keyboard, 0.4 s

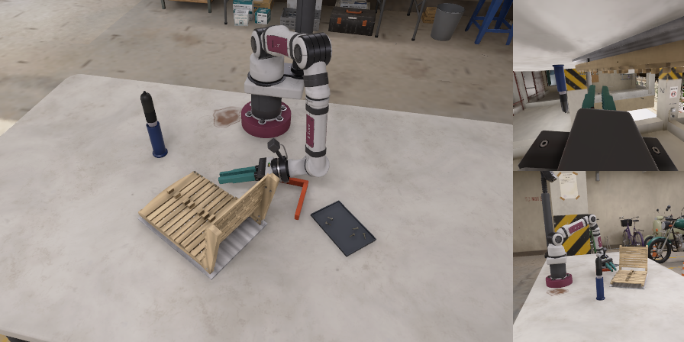R -91 691 674, -97 22 4, -8 -16 -98, 12. Camera 765, 0 70 71, 100 1 0

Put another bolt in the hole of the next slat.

> d51 r2 s7 k21 e19 l6 x2
